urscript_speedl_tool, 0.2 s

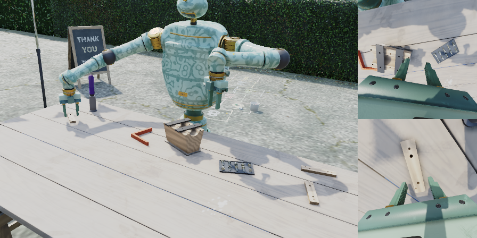R -581 653 1626, 0 100 0, 90 0 43, 54. L 176 456 1311, 0 100 0, 59 0 -81, 40. Base. Camera 692, 2 38 93, 100 -4 0

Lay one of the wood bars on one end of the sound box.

speedl(in_tool([-0.001, 0.003, 0.023, 0.00, 0.00, 0.00]), a=5) # right
rq_move(129) # right
speedl(in_tool([0.000, 0.000, 0.000, 0.00, 0.00, 0.00]), a=5) # left
rq_move(162) # left
set_base([0.000, 0.000, 0.00])
